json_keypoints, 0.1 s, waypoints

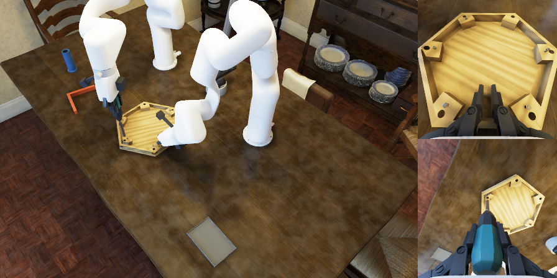R 507 12 241, 0 1 -100, -80 -59 -1, 33. L 379 98 36, 7 -73 -68, -100 -9 0, 12. Camera 828 887 1084, -42 -48 -77, -75 66 0
{"right": {"points": [506.3, 11.4, 361.0, 528.3, 28.1, 241.2, 485.3, -3.6, 240.8]}, "left": {"points": [371.1, 186.1, 117.2, 363.0, 96.8, 35.8, 395.3, 99.6, 36.0]}}

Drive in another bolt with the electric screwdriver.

{"right": {"points": [505.8, 11.9, 362.2, 522.8, 24.4, 242.4, 490.8, 0.2, 242.0]}, "left": {"points": [371.8, 185.7, 110.8, 362.8, 96.9, 28.9, 395.4, 99.6, 28.9]}}
